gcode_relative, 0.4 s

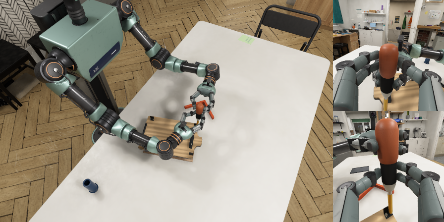R 632 15 201, 19 98 0, 98 -19 0, 23, tips 0 -19 144, 12 20 146, -12 20 146. L 633 24 251, 16 -99 0, -99 -16 1, 27, tips 0 22 145, 12 -22 146, -12 -22 146. Base. Camera 829 -524 1088, -32 46 -83, 86 51 -5

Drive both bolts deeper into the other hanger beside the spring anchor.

T1 G91 G1 X0.1 Y-0.5 Z1.2 A0.0 B0.0 C0.0 S7.9
T2 G91 G1 X-0.2 Y-0.7 Z1.0 A0.0 B0.0 C0.0 S12.5
